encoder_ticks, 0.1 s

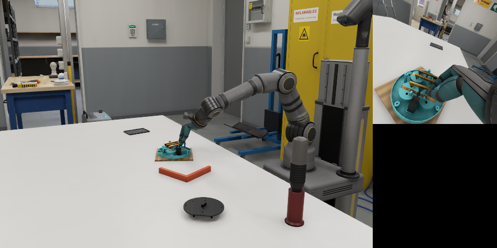R joints -13 23 -18 89 -41 57 123, 563 -130 52, 39 -9 -91, -14 -99 3, 0, tips 13 33 104, 14 47 105, 5 37 54. Torso joints 310. Base. Camera 1079 1083 448, -40 -89 -23, -91 41 -1
1895,2315,1840,3065,1578,2697,3447,0,13,33,104,14,47,105,5,37,54,310,0,0,2048

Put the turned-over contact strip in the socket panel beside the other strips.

1862,2311,1824,3096,1503,2686,3473,0,15,38,102,14,41,103,5,37,54,310,0,0,2048
